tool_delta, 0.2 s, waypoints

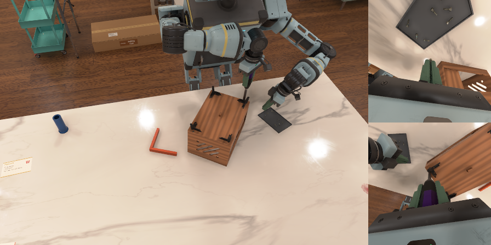R 271 803 913, 1 100 0, -70 1 -72, 29. L 396 998 944, -43 90 4, -31 -11 -94, 3. Base. Camera 1082, -1 76 65, 100 1 0

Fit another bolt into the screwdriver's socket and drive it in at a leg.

R500500504500500500471 L485501495500487458503 B500500500
